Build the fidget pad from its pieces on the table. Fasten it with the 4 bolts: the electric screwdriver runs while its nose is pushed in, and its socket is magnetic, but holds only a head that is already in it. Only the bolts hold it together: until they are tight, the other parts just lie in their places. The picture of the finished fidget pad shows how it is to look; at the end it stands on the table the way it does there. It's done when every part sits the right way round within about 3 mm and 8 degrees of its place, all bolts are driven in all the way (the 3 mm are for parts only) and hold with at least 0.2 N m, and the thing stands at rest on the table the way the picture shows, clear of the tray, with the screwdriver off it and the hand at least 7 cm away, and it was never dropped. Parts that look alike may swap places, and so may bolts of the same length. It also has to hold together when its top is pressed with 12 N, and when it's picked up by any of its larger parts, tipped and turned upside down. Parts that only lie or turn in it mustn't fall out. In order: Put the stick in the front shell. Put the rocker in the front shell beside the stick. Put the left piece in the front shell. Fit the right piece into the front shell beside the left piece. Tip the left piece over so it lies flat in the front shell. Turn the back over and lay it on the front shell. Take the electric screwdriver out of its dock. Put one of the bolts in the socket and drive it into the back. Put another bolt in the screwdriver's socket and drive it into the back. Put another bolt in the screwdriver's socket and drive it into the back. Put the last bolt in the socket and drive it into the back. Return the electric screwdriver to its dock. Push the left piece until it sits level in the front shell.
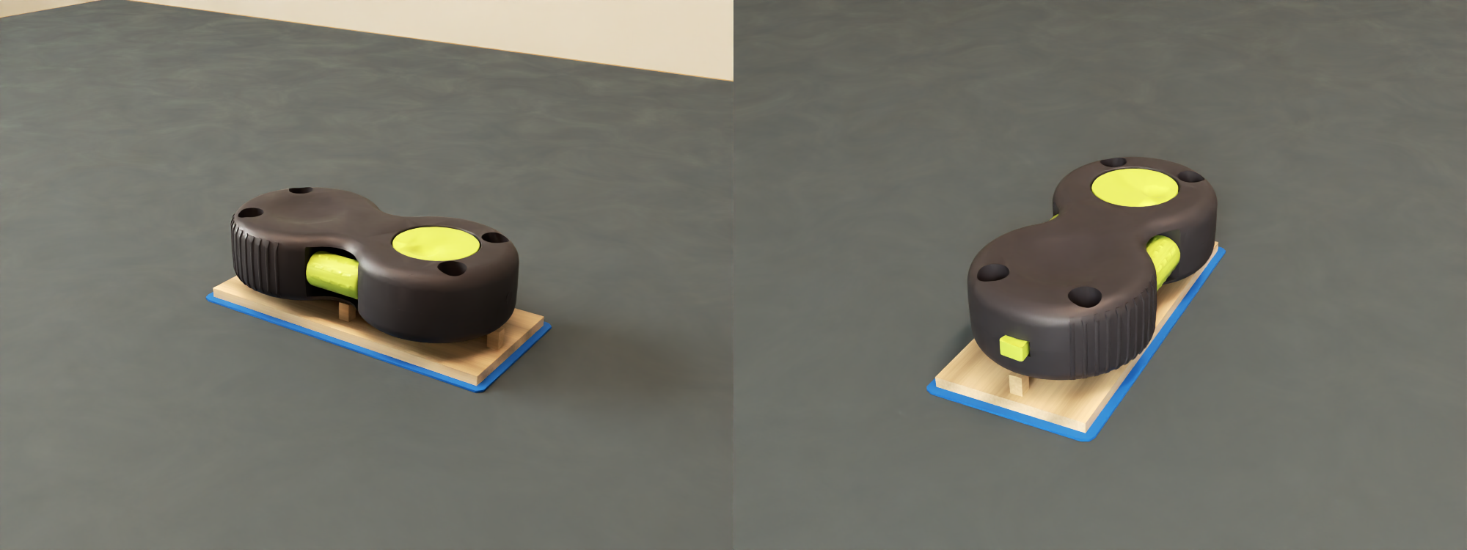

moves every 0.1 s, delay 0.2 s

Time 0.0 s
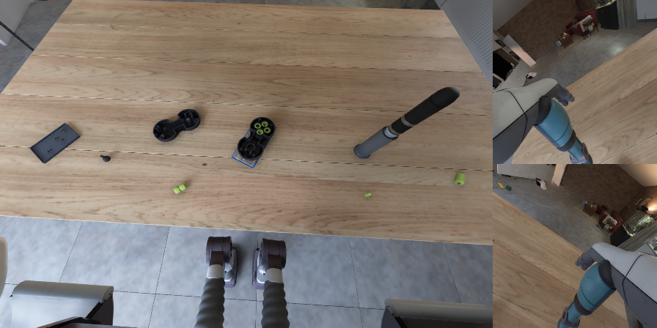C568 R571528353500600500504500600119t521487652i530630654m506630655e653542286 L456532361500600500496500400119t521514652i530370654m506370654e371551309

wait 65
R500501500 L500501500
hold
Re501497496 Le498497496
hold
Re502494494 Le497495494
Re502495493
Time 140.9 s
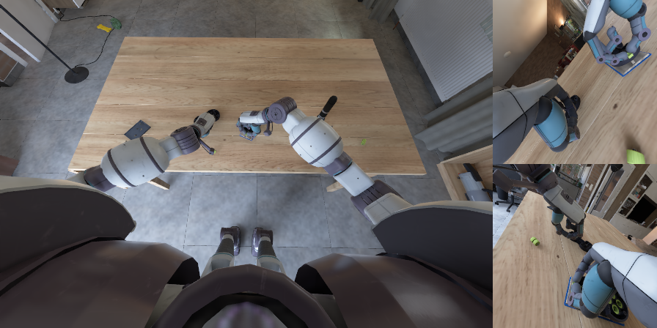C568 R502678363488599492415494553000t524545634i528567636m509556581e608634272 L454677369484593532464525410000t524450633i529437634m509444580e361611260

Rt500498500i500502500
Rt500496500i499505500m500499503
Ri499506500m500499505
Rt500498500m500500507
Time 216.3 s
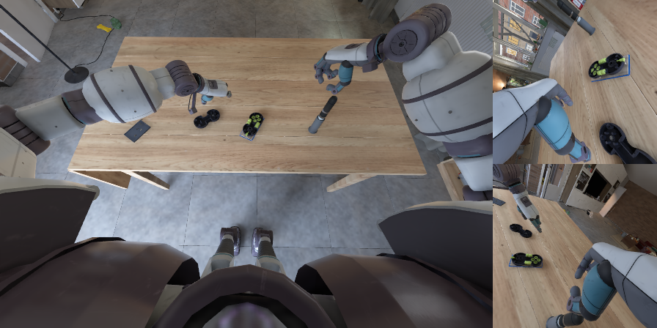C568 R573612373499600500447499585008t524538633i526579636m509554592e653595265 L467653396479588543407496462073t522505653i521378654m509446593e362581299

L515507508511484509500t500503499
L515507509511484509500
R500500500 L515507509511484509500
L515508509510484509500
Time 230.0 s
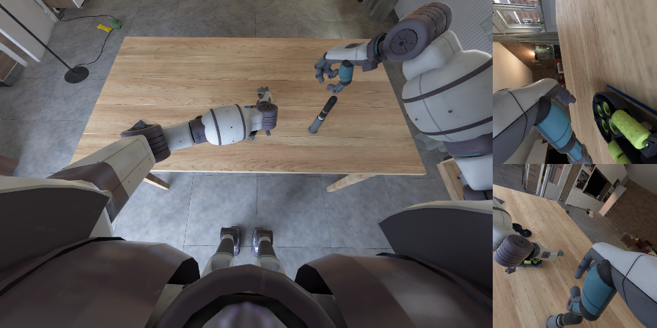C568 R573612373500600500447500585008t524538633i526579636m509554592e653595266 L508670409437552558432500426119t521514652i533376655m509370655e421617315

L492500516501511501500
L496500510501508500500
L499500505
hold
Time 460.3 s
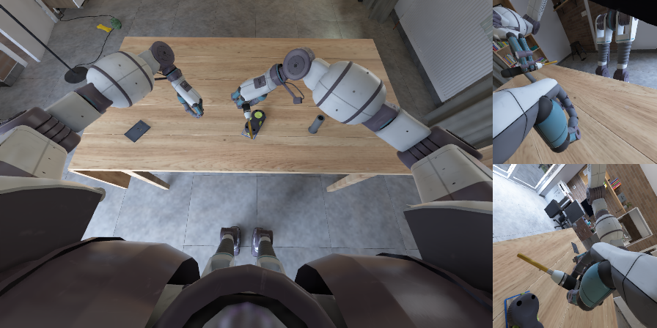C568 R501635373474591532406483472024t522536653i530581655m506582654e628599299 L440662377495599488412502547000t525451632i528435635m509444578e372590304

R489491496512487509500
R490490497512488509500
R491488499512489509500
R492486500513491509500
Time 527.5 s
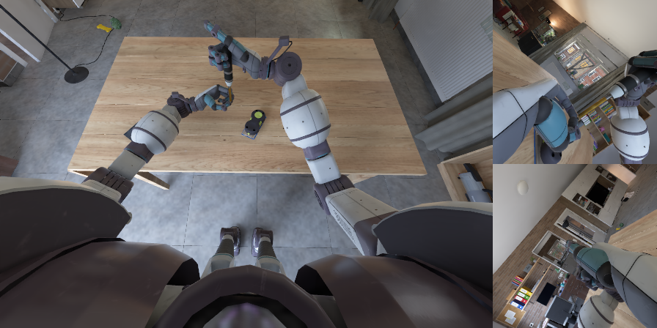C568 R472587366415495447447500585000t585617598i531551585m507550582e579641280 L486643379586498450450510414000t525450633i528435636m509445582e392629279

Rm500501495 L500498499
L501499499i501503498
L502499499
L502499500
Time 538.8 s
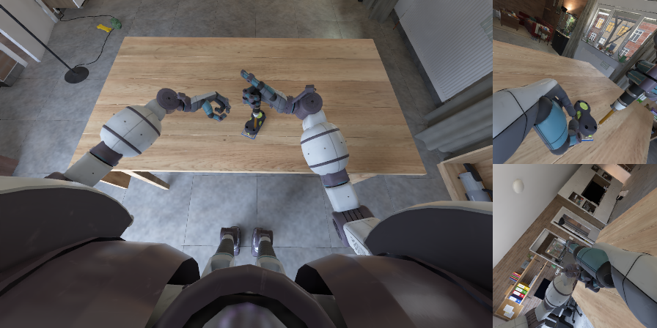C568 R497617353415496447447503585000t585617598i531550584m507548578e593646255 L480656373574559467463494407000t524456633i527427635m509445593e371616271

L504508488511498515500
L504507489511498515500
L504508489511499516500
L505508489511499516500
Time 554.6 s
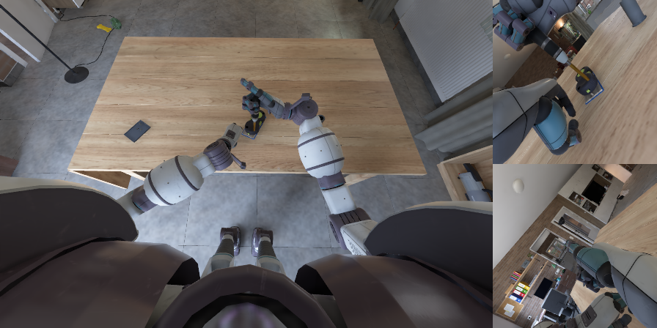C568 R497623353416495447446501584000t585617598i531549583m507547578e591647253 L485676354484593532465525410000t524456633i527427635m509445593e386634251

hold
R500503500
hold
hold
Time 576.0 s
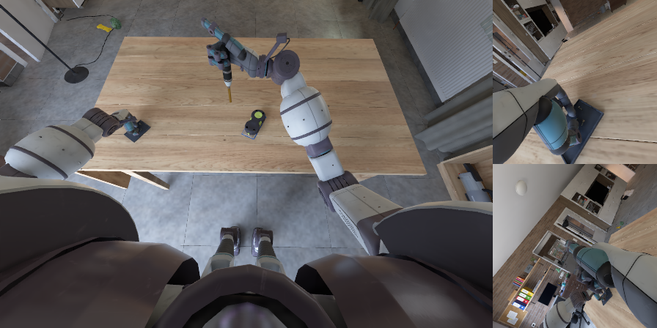C568 R470586366416494447446502584000t586616598i532548581m507545574e582639282 L358684372500600501546501411000t524456633i527427635m509445593e344590242

hold
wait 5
L500501500
L500502499
L500503499
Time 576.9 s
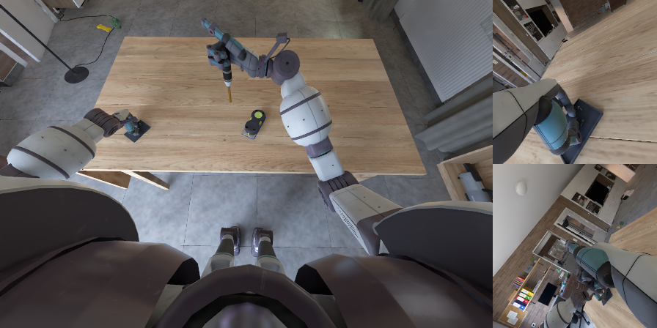C568 R470586366416494447446502584000t586616598i532548581m507545574e582639282 L358685372499600501546502411000t524456633i527427635m509445593e344591242

hold
L500500500i500500501
hold
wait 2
Li500500501
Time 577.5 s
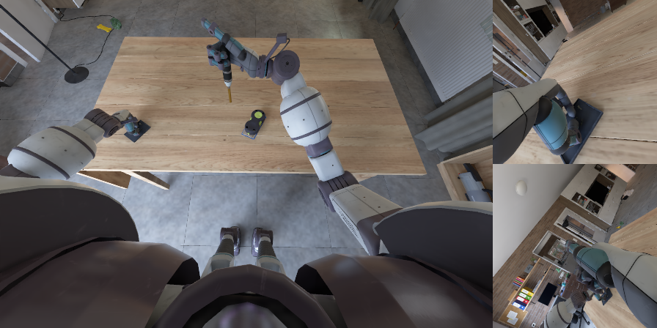C568 R470586366416494447446502584000t586616598i532548581m507545574e582639282 L358685372499600502546502411000t524456633i527427635m509445593e344591242

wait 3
L500501500
L499501501
L498501503
L498500504i499499500
L498500504
L497499504
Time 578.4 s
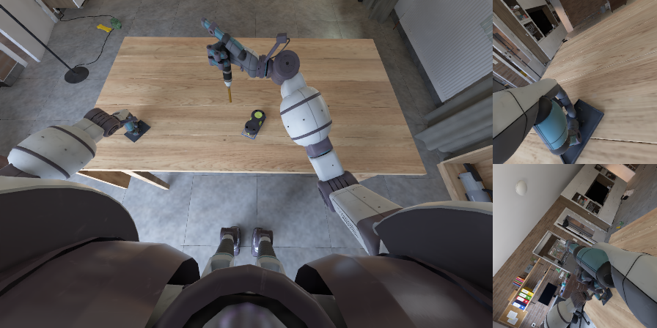C568 R470586366416494447446502584000t586616598i532548581m507545574e582639282 L357685373499600502546502411000t524456633i527428635m509445593e345591242

L498498502
L498497501i499498501
L499496501
L499495501i499500500
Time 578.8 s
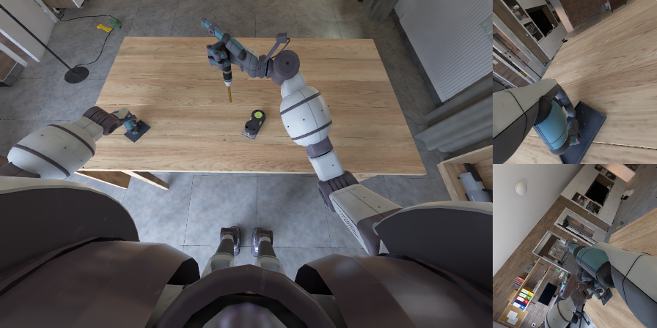C568 R470586366416494447446502584000t586616598i532548581m507545574e582639282 L357684374499600501546502411000t524456633i527427635m509445593e345591243

Li500501500
hold
hold
hold
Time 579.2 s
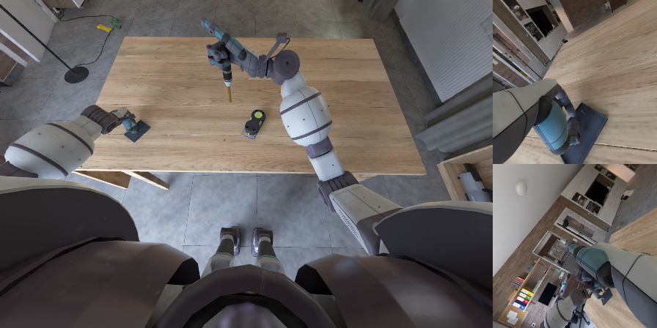C568 R470586366416494447446502584000t586616598i532548581m507545574e582639282 L356683374499600501546502411000t524456633i527427636m509445593e344590243

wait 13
L498498498
L496497496501500500500
L493496495502500500500
L492497493
L493497494501500500500
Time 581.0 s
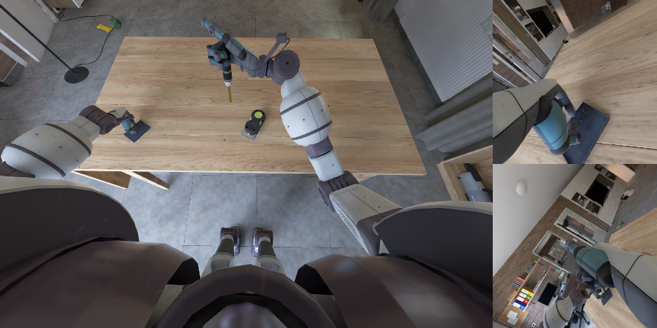C568 R470586366416494447446502584000t586616598i532548581m507545574e582639282 L355682373499600502546502411000t524456633i527427636m509445593e344589242

L495498495501500500500
hold
hold
hold
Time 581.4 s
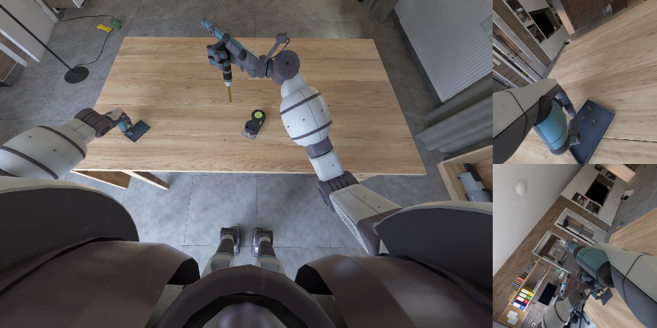C568 R470586366416494447446502584000t586616598i532548581m507545574e582639282 L353681371499600504546504411000t524456633i527427636m509445593e342586240

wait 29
L501500501500501500500
L503500502
L507502503500502500500
L511504504500503500500
L511506505500503500500
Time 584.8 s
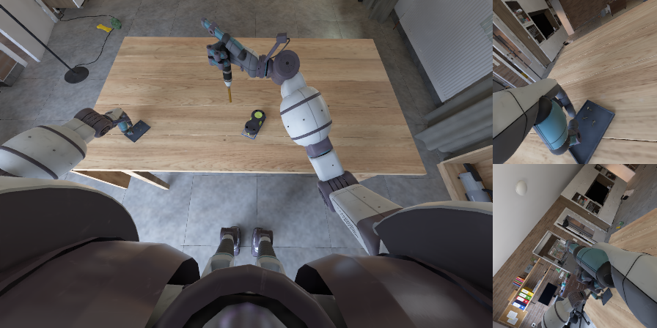C568 R470586366416494447446502584000t586616598i532548581m507545574e582639282 L353681371499600504545504411000t524456633i527427636m509445593e342586240

L509506505500503500500
L506506503
L502504501
hold
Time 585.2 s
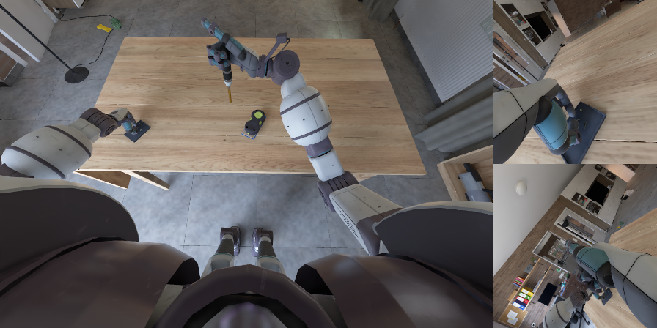C568 R470586366416494447446502584000t586616598i532548581m507545574e582639282 L357684373499600504541504409000t524456633i527427636m509445593e344589242

hold
hold
hold
hold
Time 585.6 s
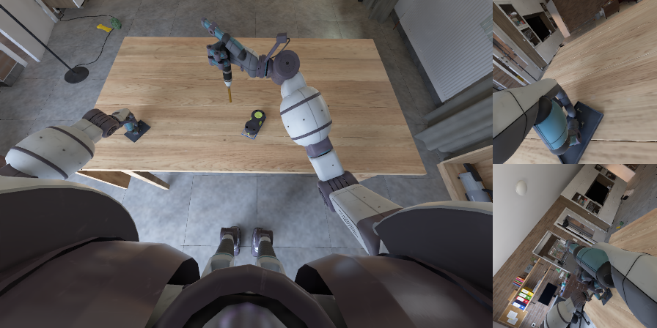C568 R470586366416494447446502584000t586616598i532548581m507545574e582639282 L358685374499600504541504409000t524456633i527427636m509445593e344590242

hold
L501500500
L501501500
L501501500500500501500
L501502499
L501502499
L501503500
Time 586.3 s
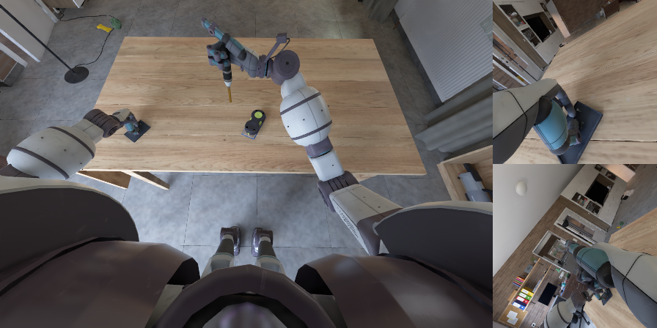C568 R470586366416494447446502584000t586616598i532548581m507545574e582639282 L358685374499600504541504409000t524456633i527427636m509445593e344591242

L500500500
Li500499500
hold
hold
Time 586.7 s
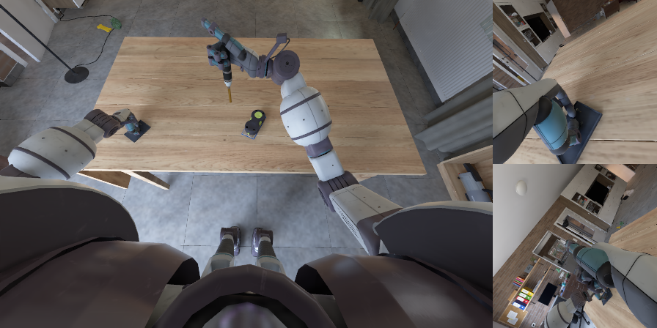C568 R470586366416494447446502584000t586616598i532548581m507545574e582639282 L358685373499600504541504409000t524456633i527427635m509445593e345591242

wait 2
Lt500499500i500501500
Lt500496500i500504500
L500501500t500495500i500505500
Li500505500
Lt500496500i500505500
L500498499t500497500
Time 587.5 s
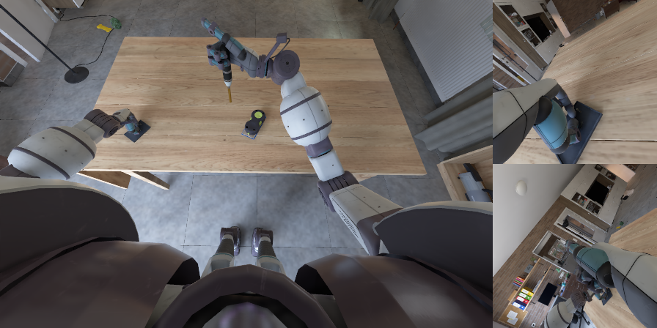C568 R470586366416494447446502584000t586616598i532548581m507545574e582639282 L358685374499600504541504409000t524452633i527431635m509445593e345591242

Lt500499499i500501499m500500499
L500501500t501497498i501503498m500500496
L500500501
L500497500t501497499i501504499m500500496
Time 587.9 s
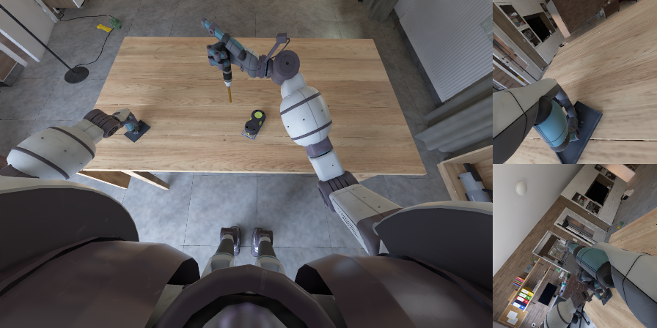C568 R470586366416494447446502584000t586616598i532548581m507545574e582639282 L358685373499600504541504409000t524450633i528434635m509445593e344591242

L500493500m500500496
L500493499m500500496
L500493500t500496498m500500496
Lm500500496
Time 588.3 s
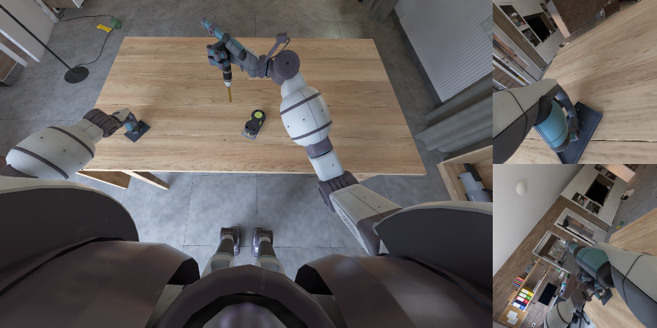C568 R470586366416494447446502584000t586616598i532548581m507545574e582639282 L358683373498600504541504409000t524450633i528435635m509445586e344590241

Li500502499m500500496
Lt501497498
Lm500500499
Lm500500501
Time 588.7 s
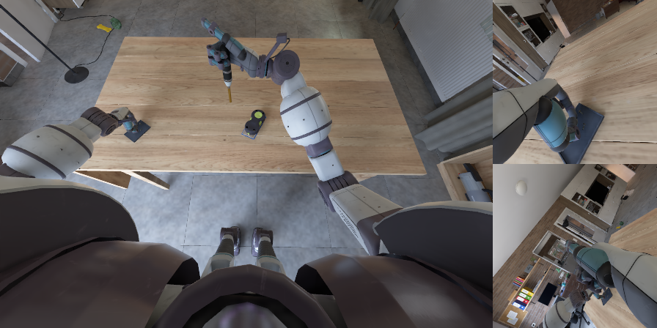C568 R470586366416494447446502584000t586616598i532548581m507545574e582639282 L358682373498600504541504409000t524450633i528435635m509445582e344589241

hold
hold
Lm500500501
hold
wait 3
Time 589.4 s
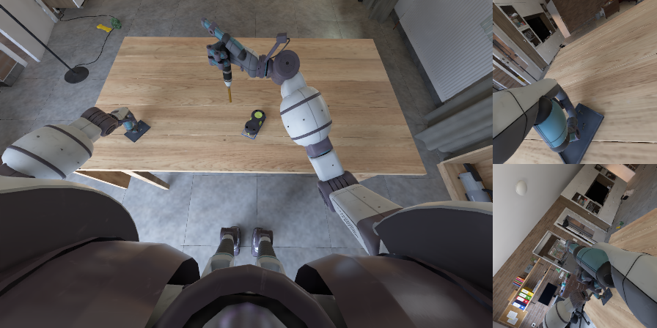C568 R470586366416494447446502584000t586616598i532548581m507545574e582639282 L358682373499600504541504409000t524450633i528435635m509445583e344589241

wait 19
L501499500
L505498500501501501500
L511497499502503502500
L521496497504506505500
L530494496506508508500
L538492495508510510500
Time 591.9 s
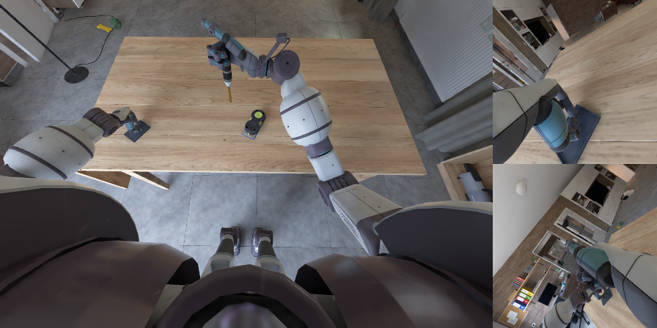C568 R470586366416494447446502584000t586616598i532548581m507545574e582639282 L361681373497600506538507408000t524450633i528435635m509445583e344589241

L542491496509512511500
L543491496509512512500e508515490
L543492496509512512500
L544492496509513512500t502496498
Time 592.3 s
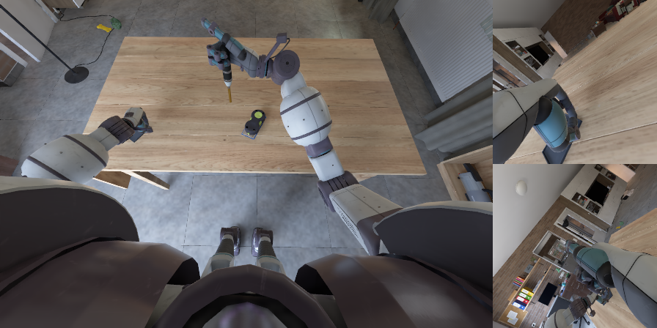C568 R470586366416494447446502584000t586616598i532548581m507545574e582639282 L376678373484597518522522405000t524450633i528435635m509445583e346594236

L545492495508513512500
L545490494509513512500
L545490493509513511500e512517492
L545491493509513511500
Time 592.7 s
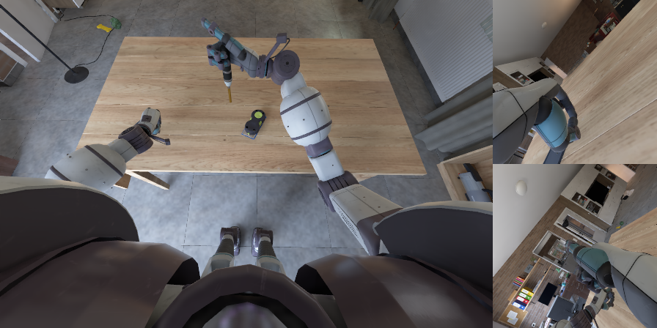C568 R470586366416494447446502584000t586616598i532548581m507545574e582639282 L396673372471589536497536407000t524450633i528435635m509445583e352604232

Rm500503495 L545492495509513512500
L545494495509513512500e514518497
L545493495509513511500
Ri500501496 L545492496509513511500
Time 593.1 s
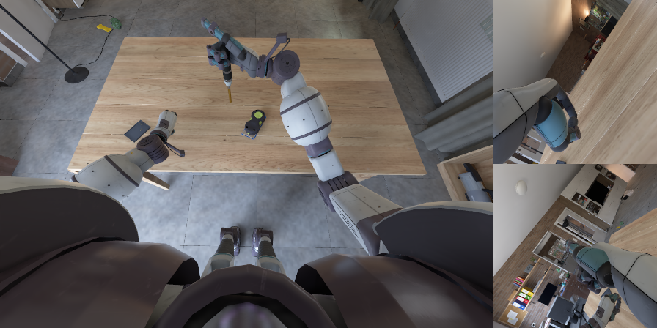C568 R470586366416494447446502584000t586616598i532548581m507545574e582639282 L412669370465579550477544413000t525450633i528435635m509445583e356609230

L545493496509513512500e514516500
L544493496509513512500
L543492497509512511500
L544490498509513511500e512511506
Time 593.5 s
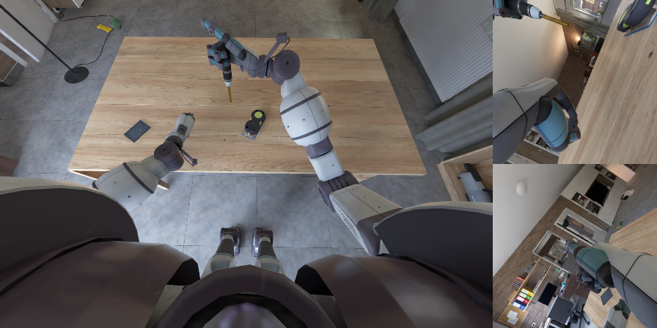C568 R470586366416494447446502584000t586616598i531548581m507545574e582639282 L433665369463564567451548427000t525450633i528435635m509445583e363617230

L544490497509513511500
L542490496509513511500
L540492495508513511500e507507508
L540491496509513512500
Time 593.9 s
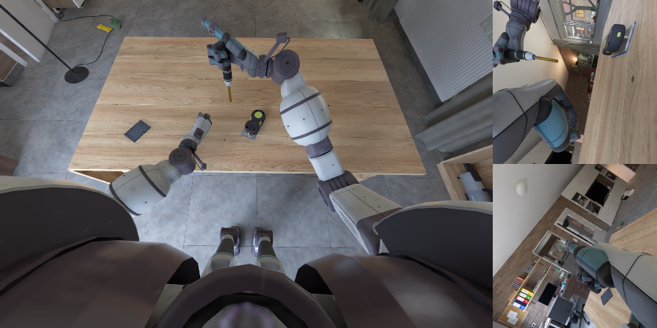C568 R470586366416494447446502584000t586616598i531548581m507545574e582639282 L449661369466551579434547441000t525450633i528435635m509445583e367621232

L541492497509513512500
L542492497509513512500t501496498i500501499e508507514
L542490497508513511500
L542492497508513511500
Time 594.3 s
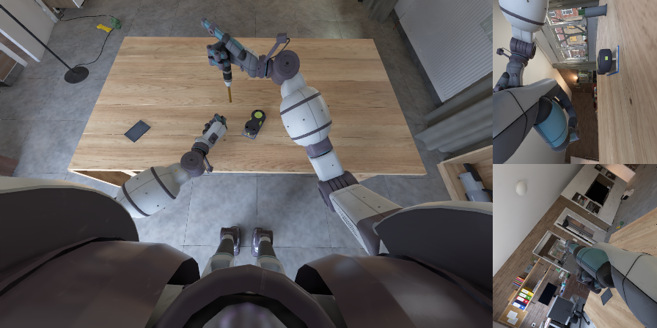C568 R470586366416494447446502584000t586616598i531548581m507545574e582639282 L466657368473535590418540460000t525450633i528435635m509445583e371625235

L541494498508514511500
L540493497509513512500
L539490498508513511500e506501522
L534487499507511509500
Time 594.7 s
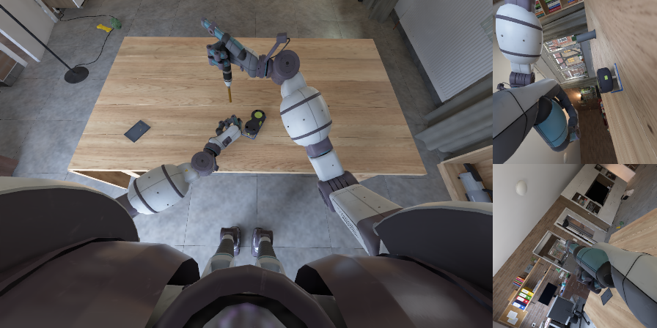C568 R470586366416494447446502584000t586616598i531548581m507545574e582639282 L484653367486520597406529480000t525450633i528434635m509445583e375628241

L525485502505509507500t500497498
L515486502503505505500
L507486503501503502500
L502489502
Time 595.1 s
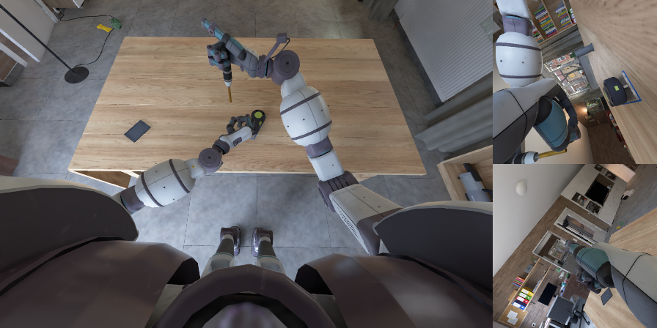C568 R470586366416494447446502584000t586616598i531548581m507545574e582639282 L497648367497510599402518495000t525450633i528434635m509445583e377629250

L500493501500501500500
L500497500
L500499500
hold
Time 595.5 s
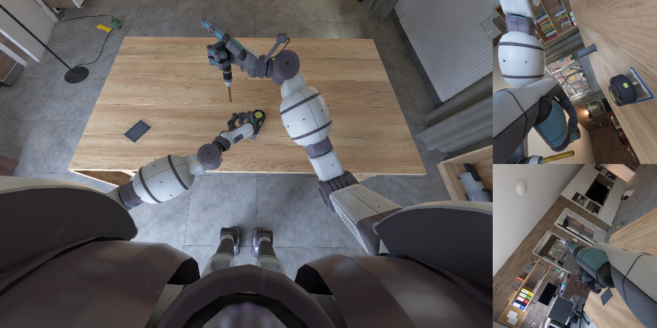C568 R470586366416494447446502584000t586616598i531548581m507545574e582639282 L498644368498509600401516497000t524450633i528434635m509445583e376627253

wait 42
Lt500497498
L499500500
L496500503500500502500
L491500507500500505500
